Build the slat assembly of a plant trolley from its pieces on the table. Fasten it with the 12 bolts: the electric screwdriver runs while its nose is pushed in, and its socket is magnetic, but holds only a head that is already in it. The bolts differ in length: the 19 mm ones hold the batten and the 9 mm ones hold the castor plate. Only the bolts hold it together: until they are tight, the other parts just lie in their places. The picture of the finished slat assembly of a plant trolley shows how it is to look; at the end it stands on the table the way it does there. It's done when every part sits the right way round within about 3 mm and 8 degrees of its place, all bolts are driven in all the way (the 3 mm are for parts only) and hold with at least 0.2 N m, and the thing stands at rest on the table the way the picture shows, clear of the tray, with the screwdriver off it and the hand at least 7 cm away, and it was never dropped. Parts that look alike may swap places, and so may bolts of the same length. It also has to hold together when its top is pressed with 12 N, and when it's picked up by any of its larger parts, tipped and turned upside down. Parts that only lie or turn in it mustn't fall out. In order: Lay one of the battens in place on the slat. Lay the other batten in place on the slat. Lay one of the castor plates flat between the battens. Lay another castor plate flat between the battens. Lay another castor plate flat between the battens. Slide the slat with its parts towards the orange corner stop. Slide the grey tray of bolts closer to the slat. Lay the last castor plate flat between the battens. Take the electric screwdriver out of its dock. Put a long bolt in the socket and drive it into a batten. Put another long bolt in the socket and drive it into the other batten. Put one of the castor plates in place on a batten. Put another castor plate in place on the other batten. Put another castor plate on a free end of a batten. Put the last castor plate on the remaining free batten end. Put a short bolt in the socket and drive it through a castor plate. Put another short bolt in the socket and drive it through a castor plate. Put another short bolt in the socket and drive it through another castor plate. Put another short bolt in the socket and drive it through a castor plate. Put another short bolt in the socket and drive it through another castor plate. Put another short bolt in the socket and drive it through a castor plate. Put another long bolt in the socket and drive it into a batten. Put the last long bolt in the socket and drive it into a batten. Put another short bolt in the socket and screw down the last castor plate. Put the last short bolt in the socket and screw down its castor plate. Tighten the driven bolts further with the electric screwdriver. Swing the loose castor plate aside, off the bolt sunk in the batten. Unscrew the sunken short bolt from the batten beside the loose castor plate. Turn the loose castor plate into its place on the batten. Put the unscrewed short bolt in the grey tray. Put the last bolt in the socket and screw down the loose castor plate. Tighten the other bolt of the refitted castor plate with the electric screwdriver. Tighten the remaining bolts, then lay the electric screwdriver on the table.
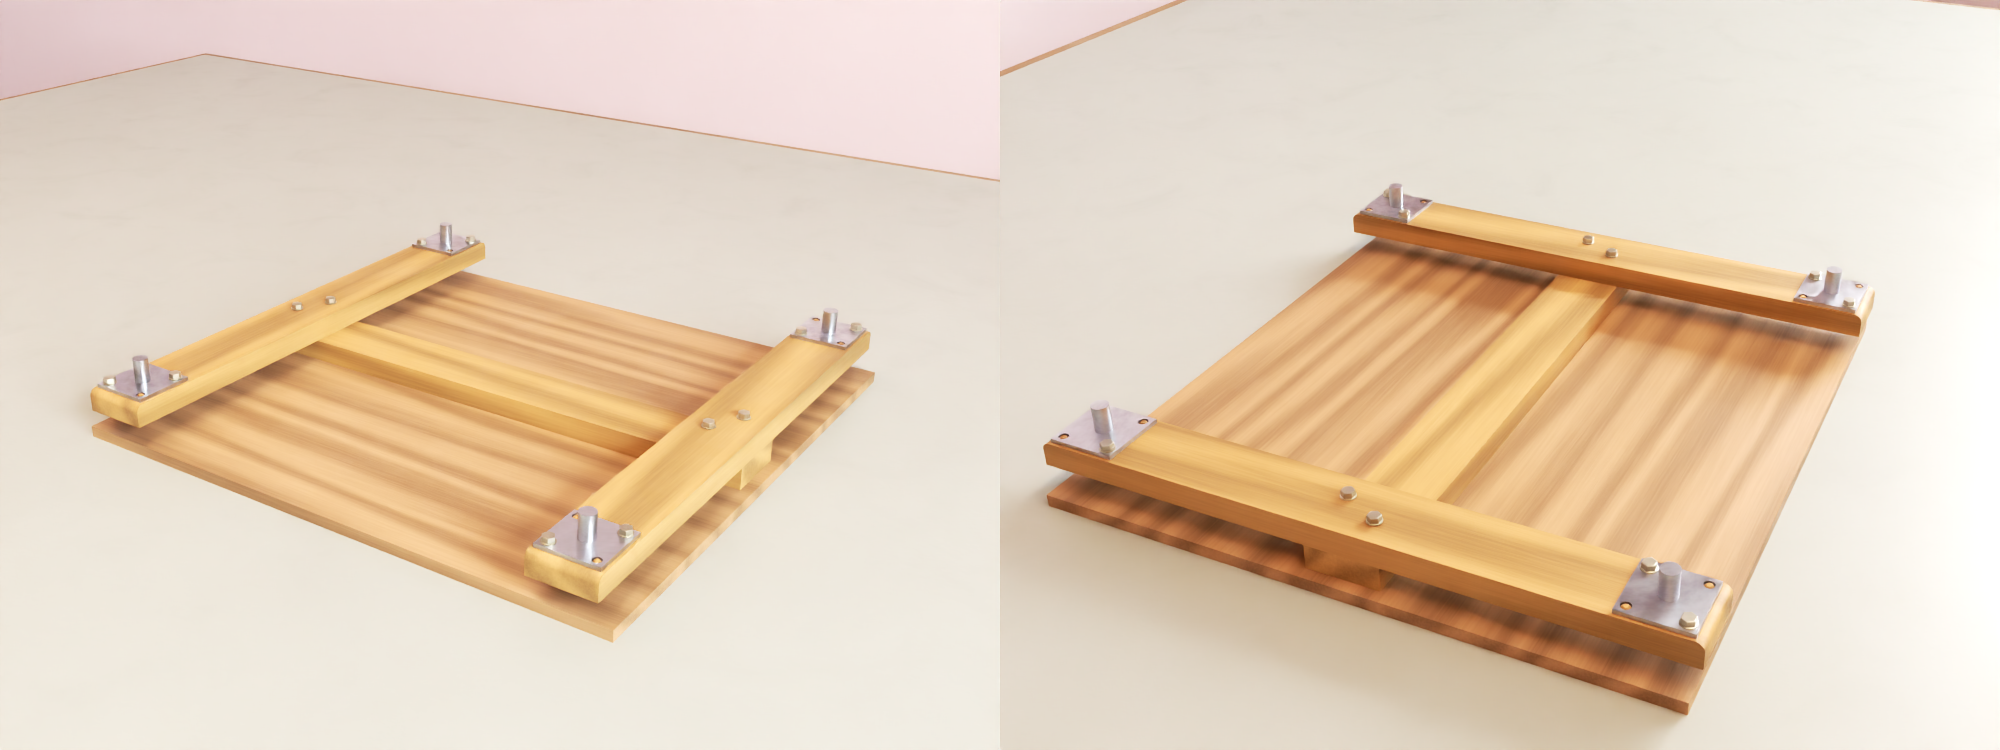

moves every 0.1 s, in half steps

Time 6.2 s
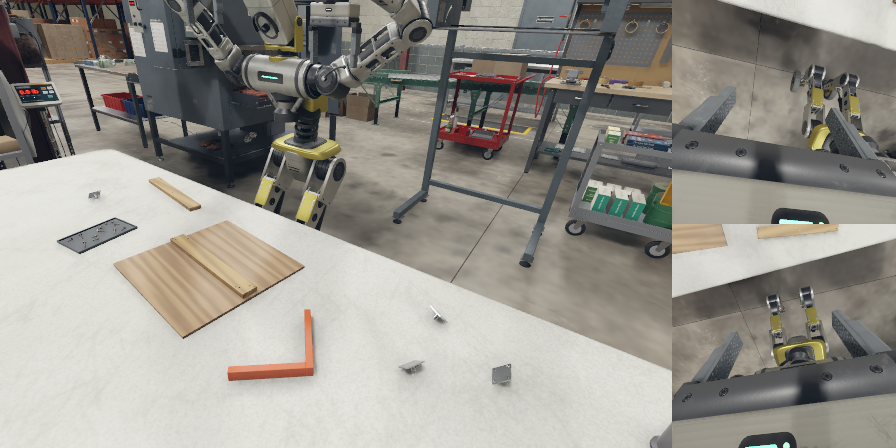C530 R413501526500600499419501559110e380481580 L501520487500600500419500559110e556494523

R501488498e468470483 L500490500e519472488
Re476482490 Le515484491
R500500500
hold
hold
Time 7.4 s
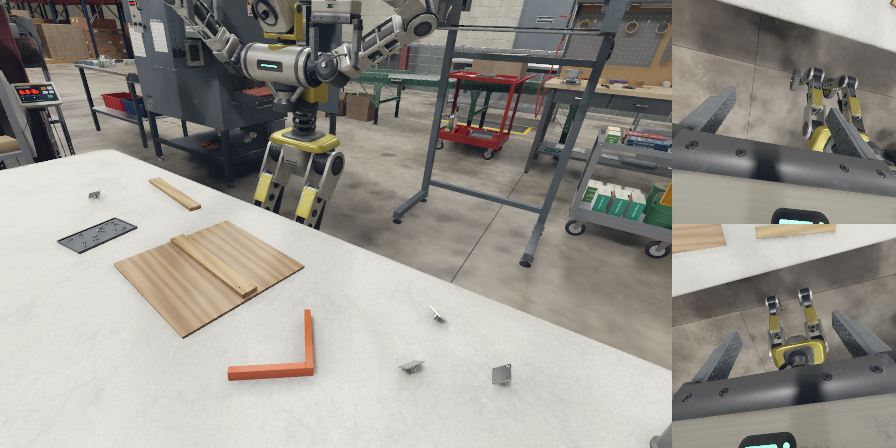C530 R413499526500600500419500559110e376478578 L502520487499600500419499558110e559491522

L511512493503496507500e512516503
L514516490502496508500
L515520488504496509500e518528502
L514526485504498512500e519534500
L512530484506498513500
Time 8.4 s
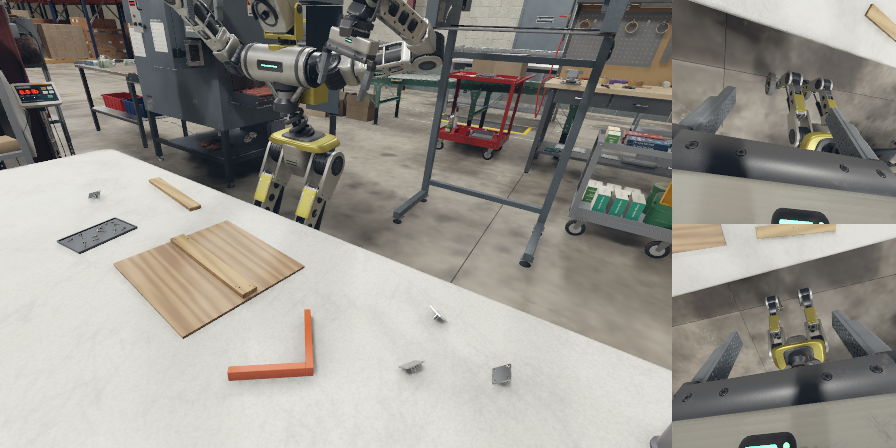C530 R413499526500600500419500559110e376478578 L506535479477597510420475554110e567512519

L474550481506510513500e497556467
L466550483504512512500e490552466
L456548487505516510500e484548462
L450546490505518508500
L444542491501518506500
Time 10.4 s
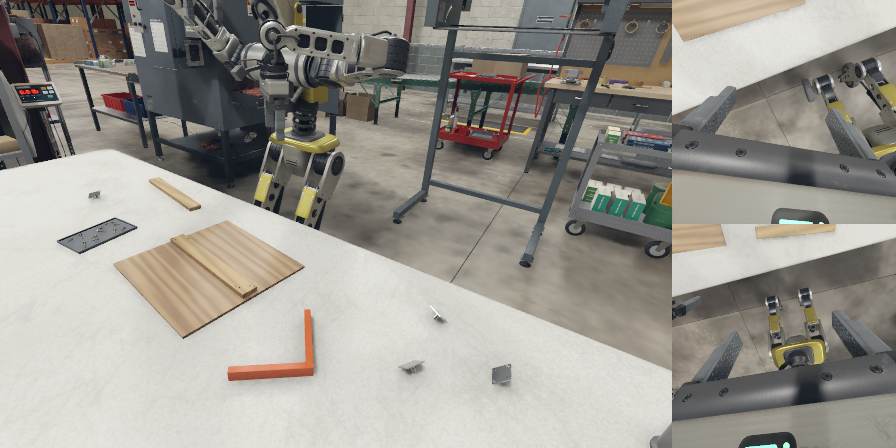C530 R413499526500600500419500559110e376478578 L465560471498600503466497594110e536515486

L499498494494504494500e491482499
hold
L499500497498502499500
hold
L500500500
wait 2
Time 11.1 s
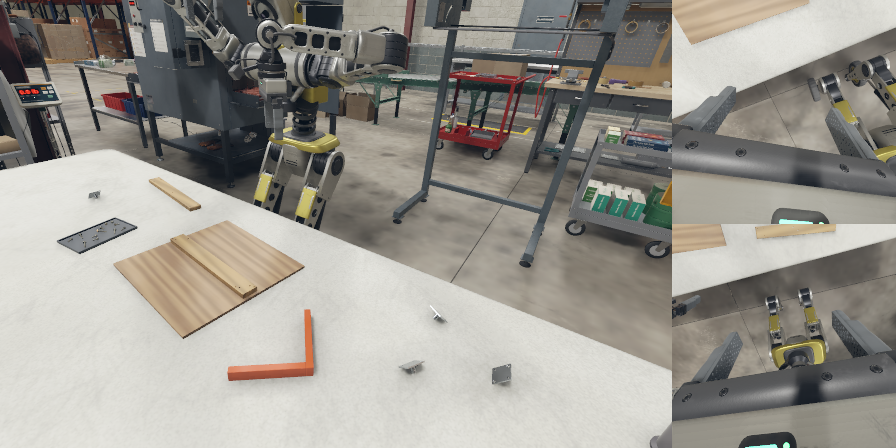C530 R413499526500600500419500559110e376478578 L465560470500600500467500595110e535513486

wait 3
R503500499499500497500
R506502499499502494500
R511504497499504490500
R519506495498504485500e493502503
R526506495499506478500
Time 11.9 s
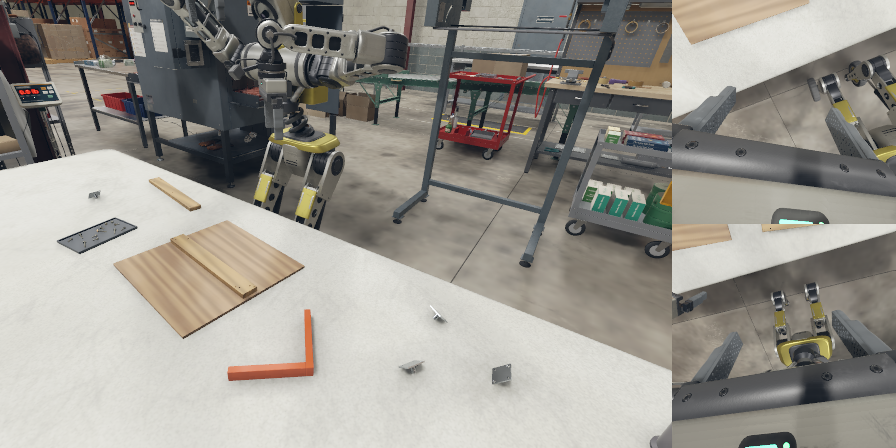C530 R415500525507600499420506560110e374478578 L465560470500600500467500595110e535513486

R531504496500510474500e487506506
R536502494499512467500e483506508
R544498494500516462500
R548492494503518457500e478512510
R552486492507522450500e477512511
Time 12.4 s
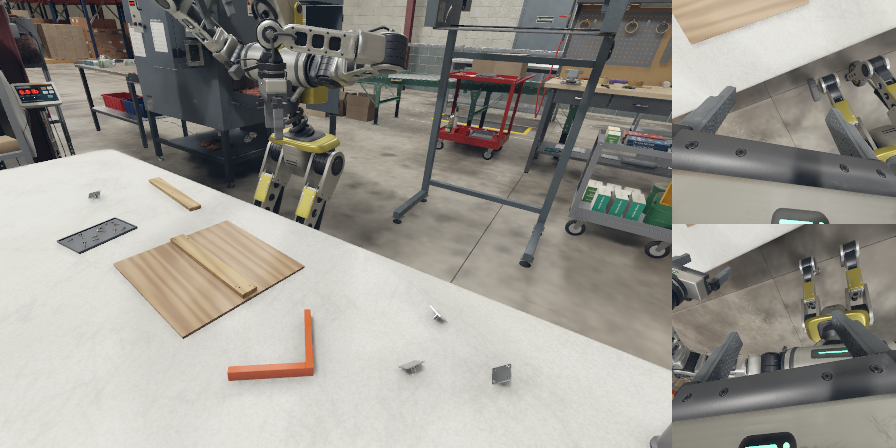C530 R426500524537593497434529569110e370481580 L465560470500600500467500595110e535513486

R552476492510526445500
R550466491512528442500e471518513
R546454486517532438500e471516517
R539442482523536432500e470518519
R528432477531540427500
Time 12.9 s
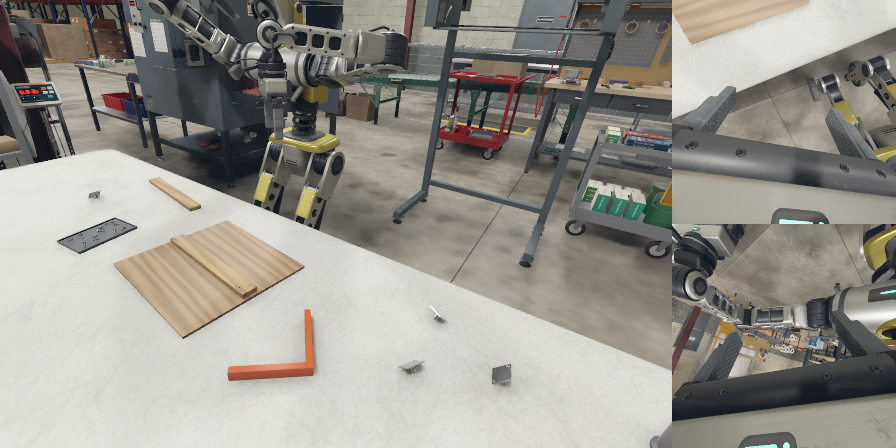C530 R439490521579561490477543588110e363485583 L465560470500600500467500595110e535513486

R512426470537542424500e467526519
R494420461541542422500e469524523
R474420451548544419500
R451426439554546416500e468528525
R427438431561546413500
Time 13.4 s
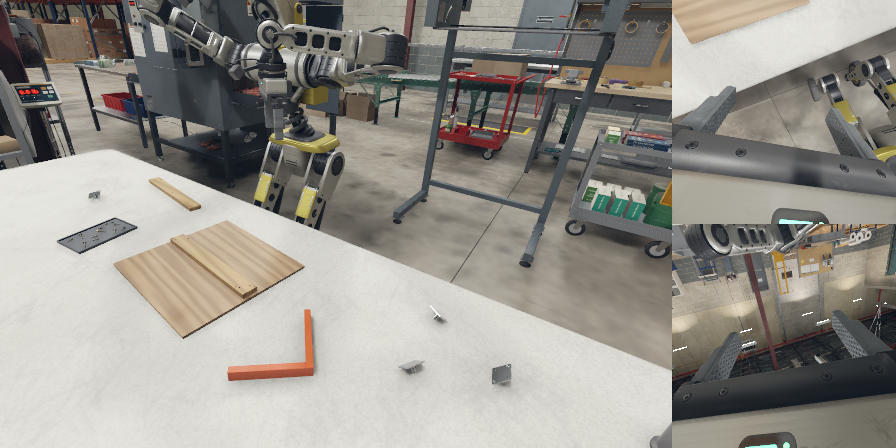C530 R435470509594503466534498594110e354492589 L465560470500600500467499595110e535513486

R405456425565546413500e470528529
R384480421569544411500
R366510420573546409500
R356544425576546408500
R353576437577544409500
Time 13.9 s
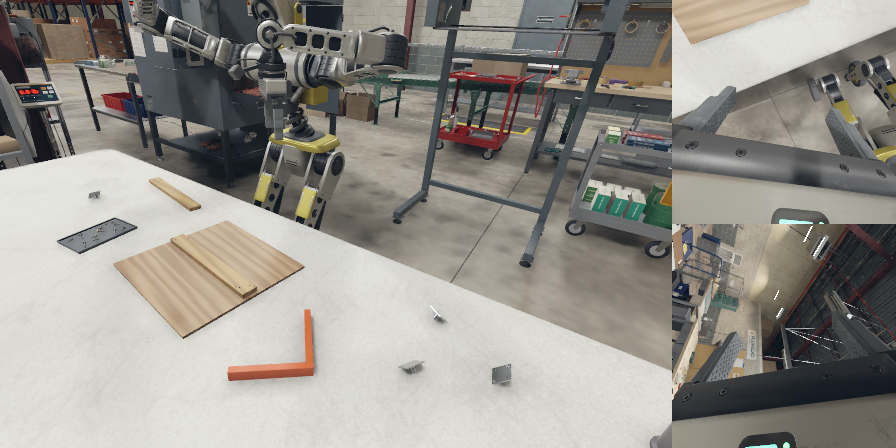C530 R404468489557474422528417548110e347501597 L465560470500600500467500595110e535513486

R356608451578544412500e480522537
R365638471580546413500e482524536
R378662495581546414500e483528534
R397680521581544418500
R418682546580544425500
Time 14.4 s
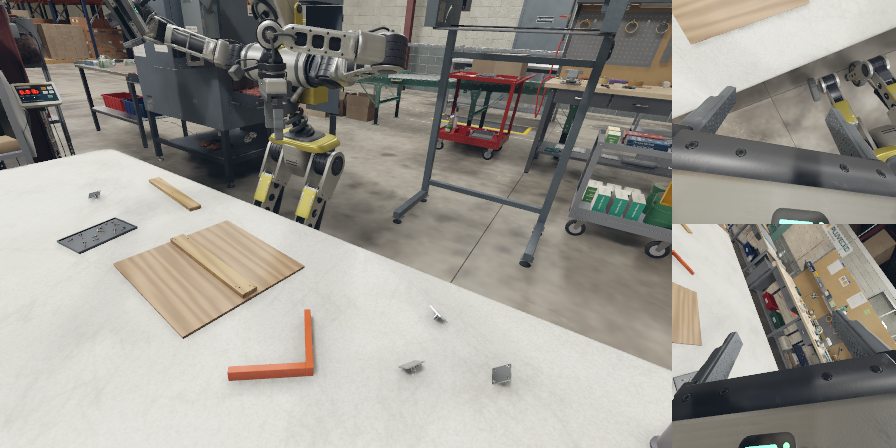C530 R370505485511515402457412482110e342508606 L465560470500600501467499595110e535513486

R424660561575546440500
R426628574566548458500
R430606586561546470500
R439592594557544472500
R452582600555540475500
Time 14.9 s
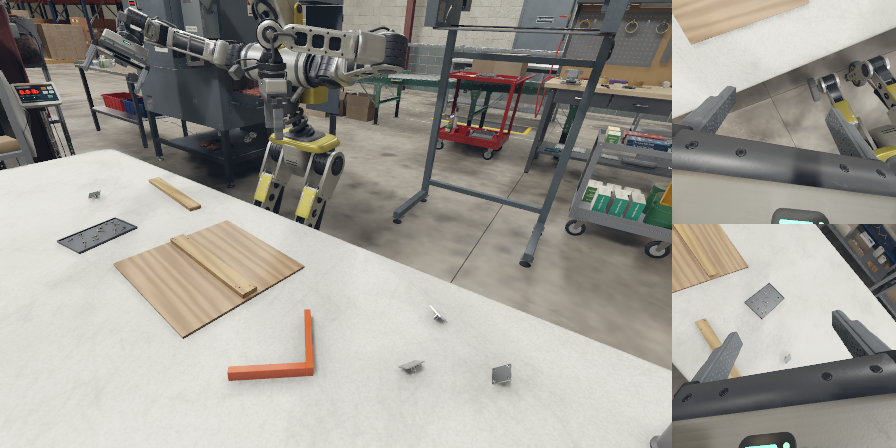C530 R353537503492564423418452469110e340511615 L465560470500600500467500595110e535513486

R465572603551536478500
R476560603549534478500
R485550601547532482500
R491538595543526484500
R496530587538522484500
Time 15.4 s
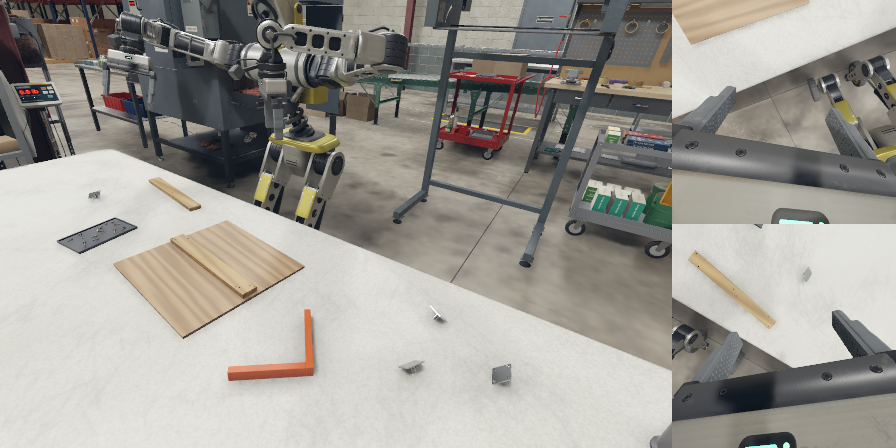C530 R346555533490594466402485485110e340512622 L465560470500600500467499595110e535513486

R498522579534520486500e502496515
R501516571532518489500
R503510560527514491500
R502508550523512493500
R504506540518508494500
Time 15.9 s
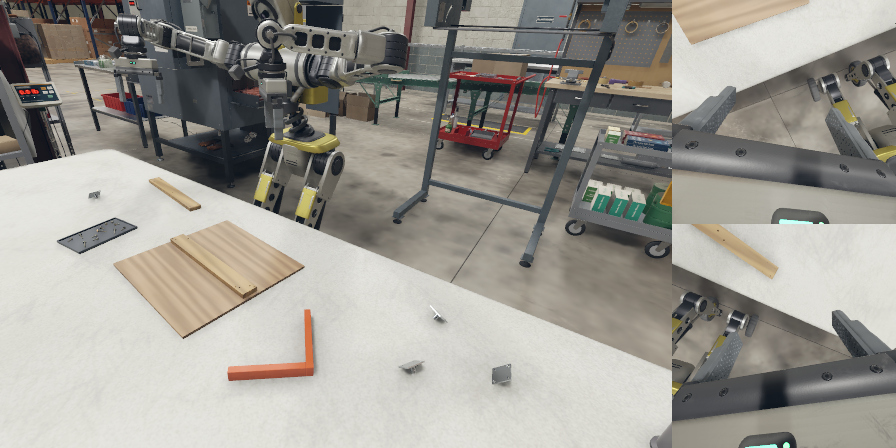C530 R347560551498600493400498498110e341512626 L465560470500600500467500595110e535513486

R504502528514506497500
R503500518508504498500
R499500509
hold
hold
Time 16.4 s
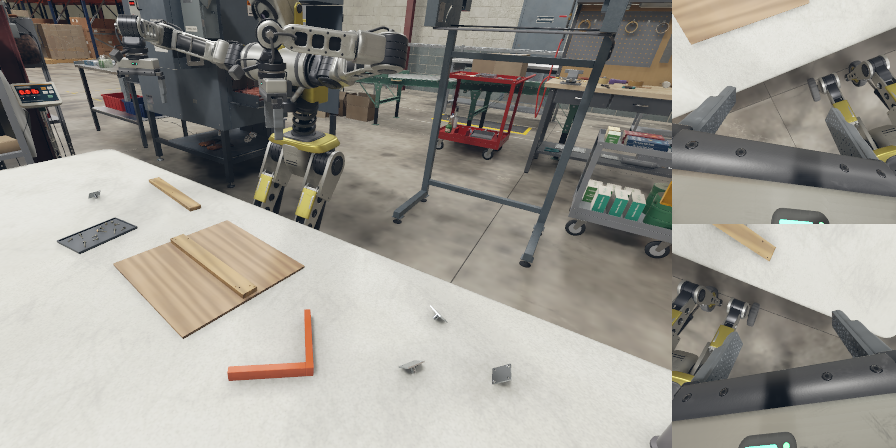C530 R347560555500600500400500501110e341513627 L465560470500600500467500595110e535513486

hold
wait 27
B500500502
R503500495501498498500 L504500500500498500500 B498500507
R506500487 L514500500500496500500 B496500515
R508500479500494500500 L523500500500494500500 B494500523
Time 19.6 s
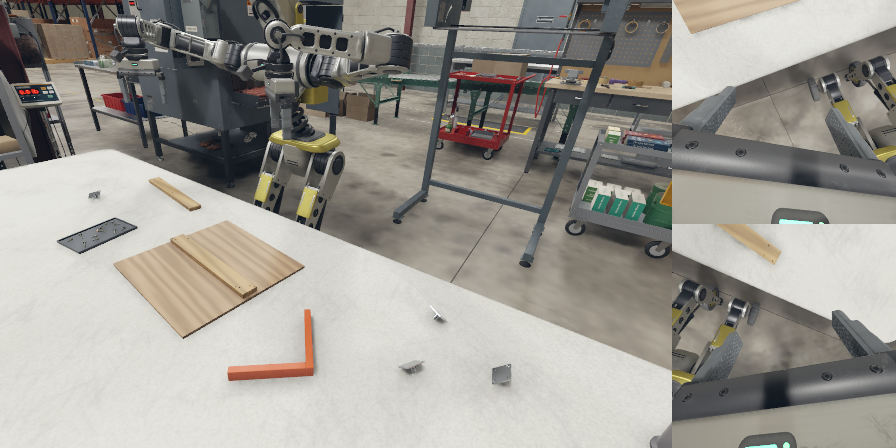C530 R350560551500600500400500497110e340512623 L471560471500600500463500593110e539513489

R511500474499492502500 L529500502500494500500 B493500531
R513500471500492500500 L531500503500494500500 B491500539
R513498471500494500500 L533500504500492500500 B489499546
R515498472500494500500 L532500506500492500500 B487499553
R516500477500494500500 L526498507500494500500 B486499559
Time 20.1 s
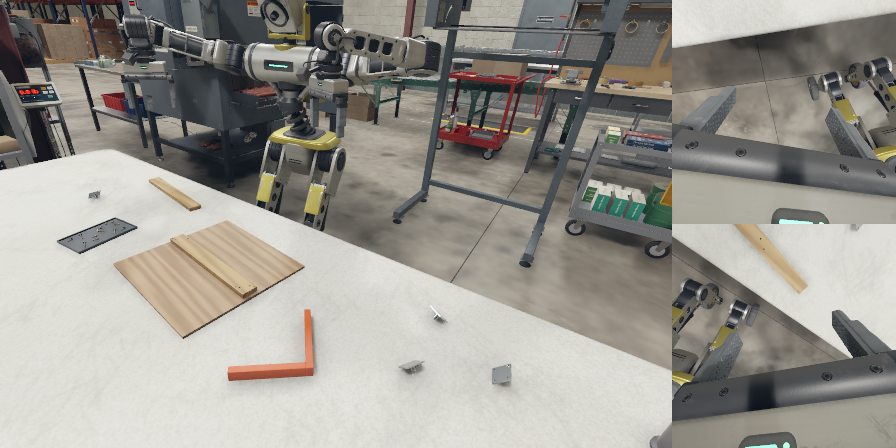C530 R363560533500600500403500477110e341511601 L498560479500600500445500583110e563516510

R515500479500494500500 L525498506500494500500 B485499564
R516500482500494500500 L524500508500494500500 B484499569
R515500483500494500500e509490482 L523500509 B483499574
R516500486 L520500510500496500500 B482499578
R515500488497496501500 L516500508500496500500 B481499581
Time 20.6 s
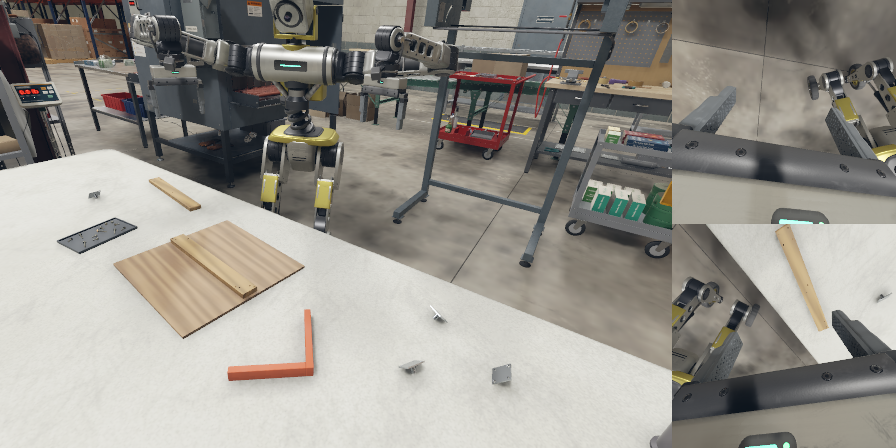C530 R395560510500600501416500446110e351509571 L541560506499600500420499560110e589519551

R511500490 L512500507501496498500 B480499583
R509500494500496500500 L509500508 B480498584
R507500497 L506500506500498500500 B480498585
R504500498 B480498585
B480499584
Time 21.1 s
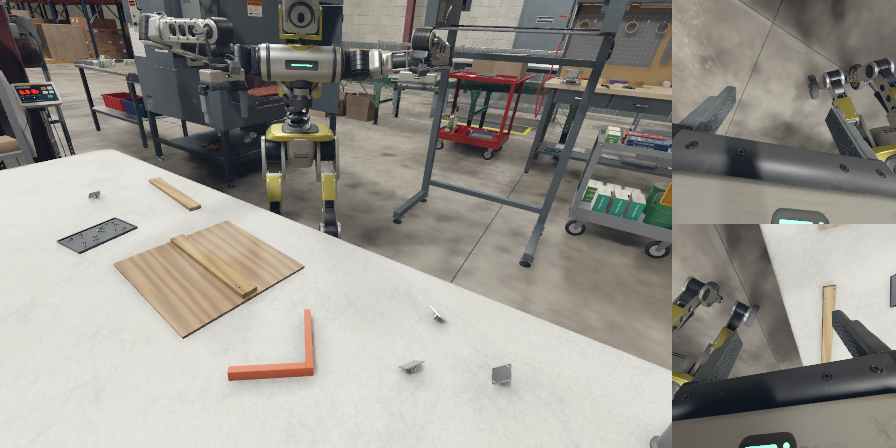C530 R432560502500600500439500421110e370508545 L570560545500600500405500531110e601520603

B480499582
R494500501 L497500498 B481499580
R492500502498502499500 L496500495 B482498577
R487500502 L495500490501502498500 B483498573
R486500500500504500500 L492500486501504498500 B484499568
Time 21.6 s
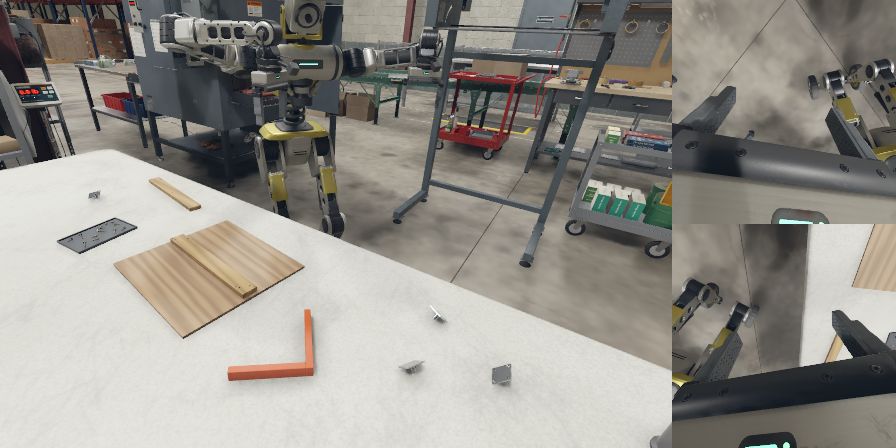C530 R459560504500600500461500408110e391509529 L583560580500600500400500506110e597520650

R483500501500504500500 L493500484500504500500 B485500563
R481500500500504500500 L494500482500504500500 B487500558
R477500500500504500500 L494500480500506500500 B488499551
R476500497500506500500 L491500476500506500500 B489499544
R472500497500506500500 L491498473500506500500e503482476 B491500537
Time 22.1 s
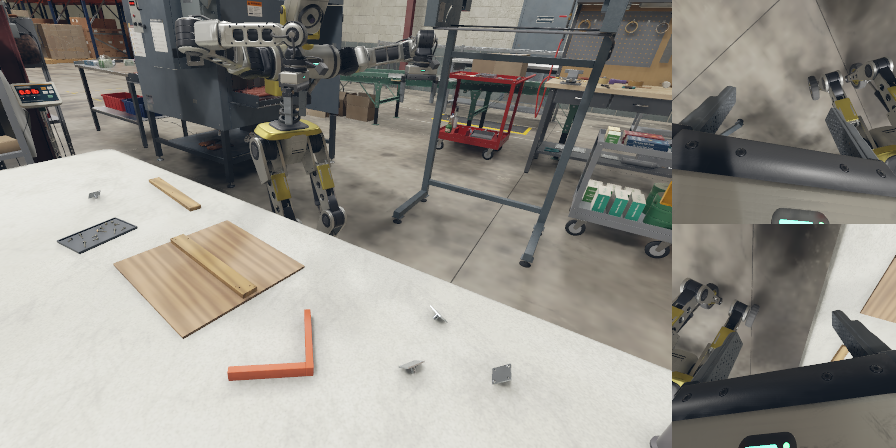C530 R476560511500600500477500403110e405510523 L585560607500600500401500489110e588518677

R471500498500506500500 L493498472500506500500 B493500529
R472502497500508500500 L495500471500506500500 B495500521
R470502495500508500500 L491502469500508500500 B497500513
R467500496500506500500 L491500469500508500500 B499500506
R470500495500506500500 L495500471500506500500 B503500502
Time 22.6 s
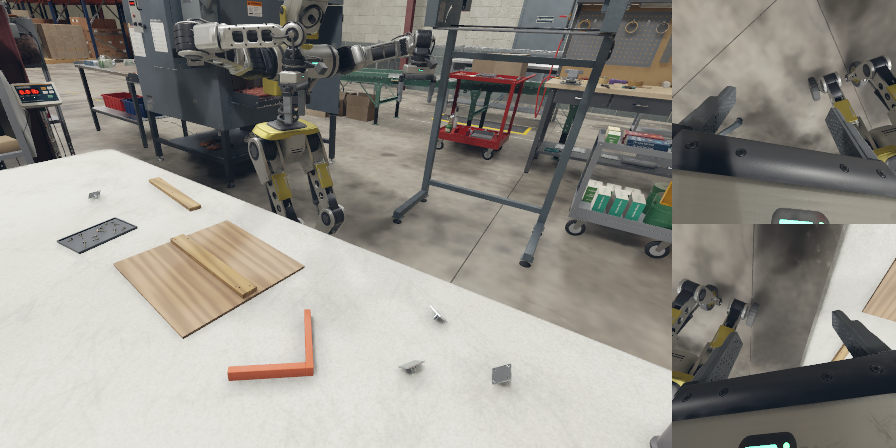C530 R475560512500600499477500403110e404512522 L584560608500600500401500489110e585514680

R478500498500506500500 L496500476500504500500 B509500501
R489500498 L500500486500504500500 B516500502
L500502496 B523500503
L502502501500500500500 B530500505
R504500500 L501502503 B536500506
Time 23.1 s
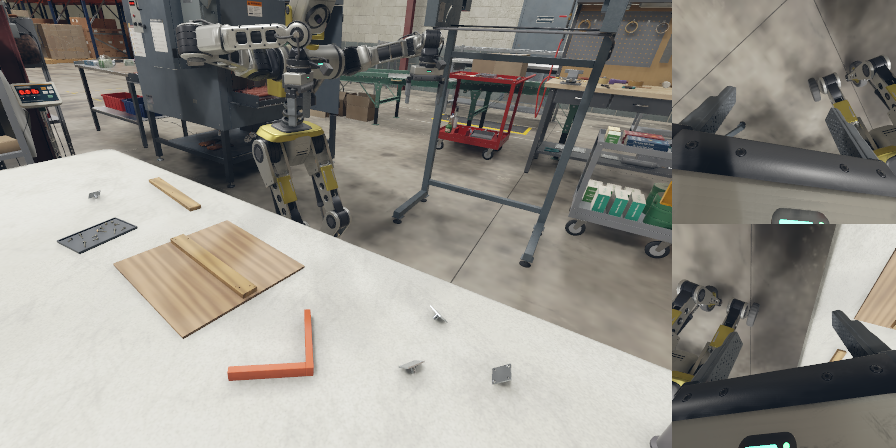C530 R480560503500600499475499403110e408513515 L591560598500600500400500490110e591513671

R506502499 L502500504500498500500 B542500506
R506502499 B547500507
L502500501 B552500508
R504500500502498501500 L502502501 B556501508
L501502503 B561501509
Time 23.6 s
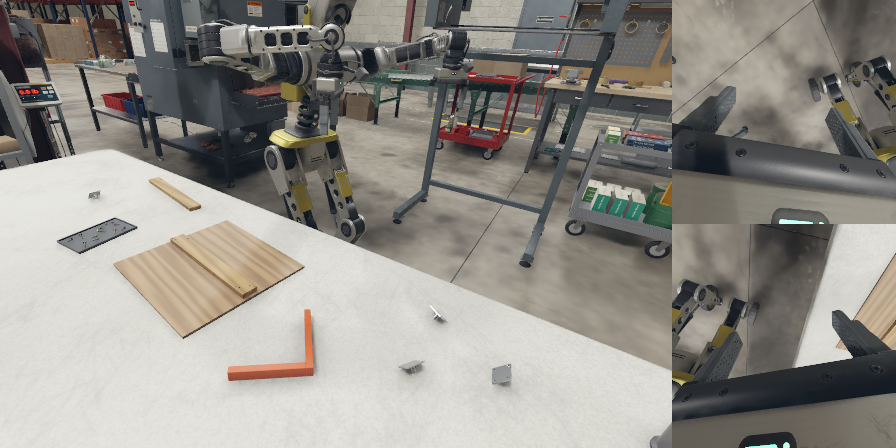C530 R500560486500600500478500402110e429513494 L607560584500600500401500487110e606513655

R503500499 B565501510
R503500499 L501500503 B568500510
L500500500500498500500 B570500510
L500500500 B572501510
R503500499 L502500501 B573501511
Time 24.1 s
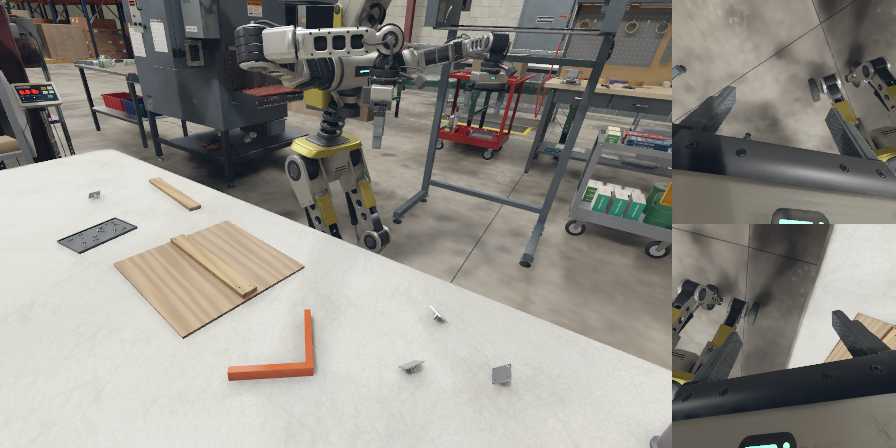C530 R533560457500600500483500402110e459513465 L636560560500600500402500482110e629514634

Re501492503 B574501511
B574501511
R500500500 B574501511
B573501511
B571500511
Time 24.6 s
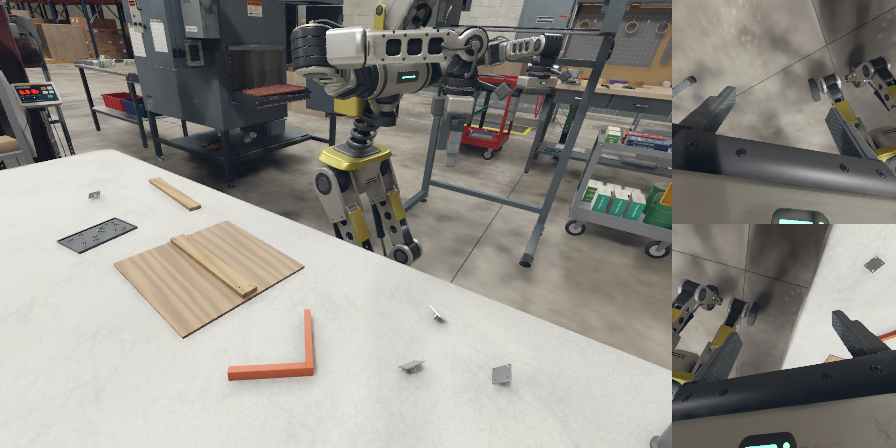C530 R566560430500600500487500401110e492512436 L665560537500600500402500478110e655514611

B569500510
R497500501 L498500499 B566500510
B562501509
B558501509
B554501508
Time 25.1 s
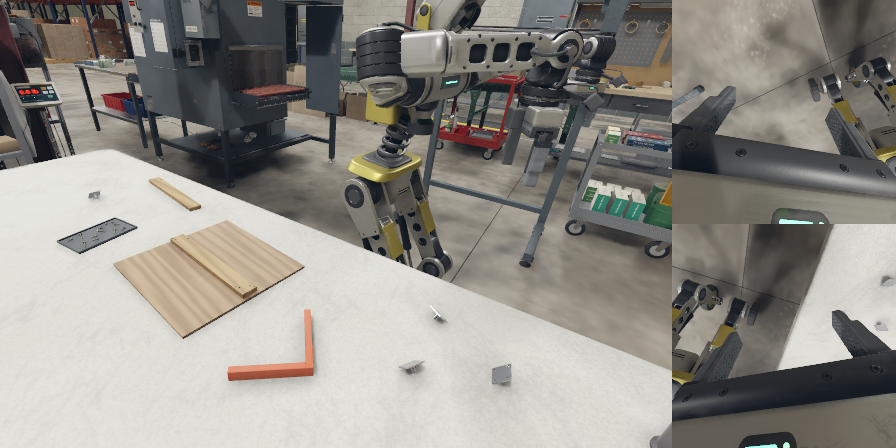C530 R595560408500600500490500400110e521512410 L690560519500600500403500475110e678514591

R497500501 L499500497500502500500 B549500507
R496500500 B543500506
R494498499 L498498496 B537500506
R496498500 B531500505
R497500501498502499500 L499500497 B525500504
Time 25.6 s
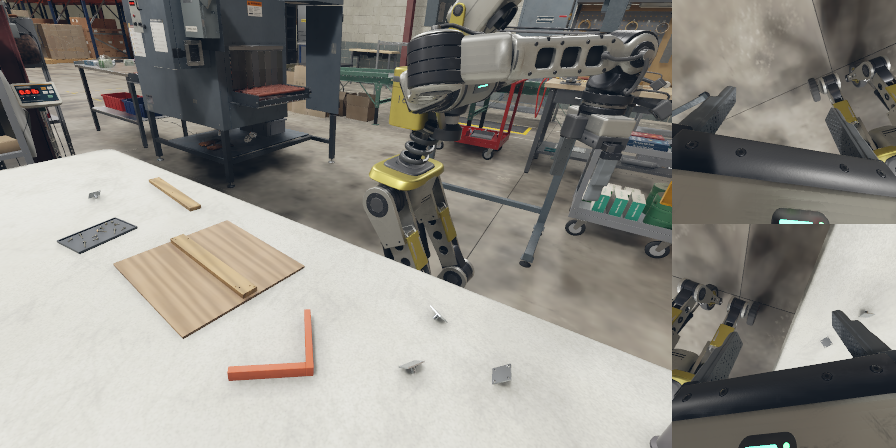C530 R612560395500600500492500400110e540512395 L705560507500600500404500474110e693514579

R496500500 B519500502
R494500501 L499500497500502500500 B512500501
R494500501 L499500497
R494498499500502500500 L498498496 B502500498
R489498498 L498498492500502500500e501490494 B503500491
